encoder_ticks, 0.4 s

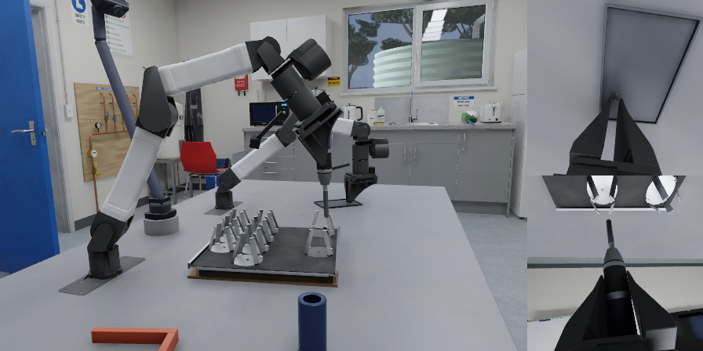R joints 23 27 48 68 90 0, 497 -117 236, 55 23 -80, -38 92 0, 33. L joints -19 54 49 76 91 11, 485 438 21, 1 2 -100, -50 87 1, 12. Camera 672 -941 344, -34 93 -16, 94 34 -3
2306,2360,2595,2821,3073,2050,33,1833,2659,2605,2915,3080,2175,12

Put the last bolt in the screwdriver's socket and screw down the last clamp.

2306,2384,2532,2885,3073,2050,23,1833,2658,2605,2915,3080,2175,12
